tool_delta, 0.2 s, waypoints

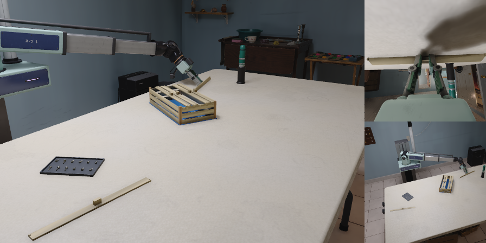R 83 428 1748, 67 71 -23, 33 0 94, 17. Base. Camera 449, 0 35 94, 100 1 0

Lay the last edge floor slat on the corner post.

R489500488501500501492 B500500500
